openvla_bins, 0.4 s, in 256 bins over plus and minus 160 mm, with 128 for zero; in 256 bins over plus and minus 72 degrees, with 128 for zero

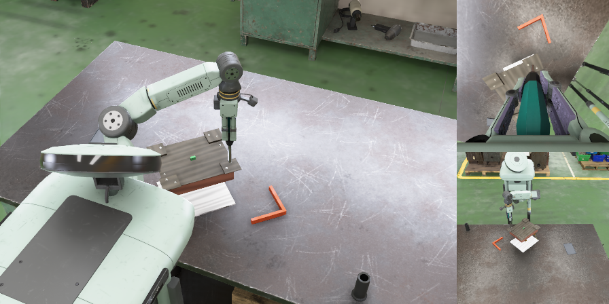R 3 -65 1672, 0 73 68, -6 68 -73, 27. Base. Camera 1448, -1 -73 -69

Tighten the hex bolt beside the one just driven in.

127 131 124 127 69 73 1 128 128 128
